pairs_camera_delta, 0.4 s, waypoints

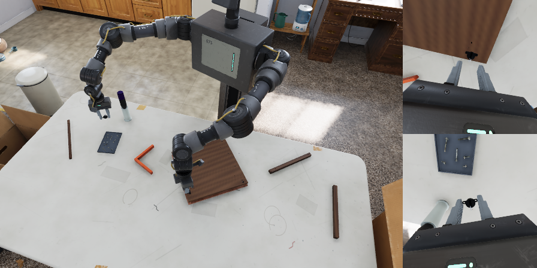R -551 -101 1490, -1 65 76, -97 18 -16, 34. L -75 244 1206, -1 65 76, 35 72 -60, 36. Base. Camera 1166, 1 -65 -76

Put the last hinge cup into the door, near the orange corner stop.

R: position x=+99 y=+61 z=-52 rotation rx=+0.1 ry=-16.7 rz=-19.4 grip=-8 | L: position x=+0 y=+0 z=+0 rotation rx=+0.1 ry=+0.0 rz=-0.1
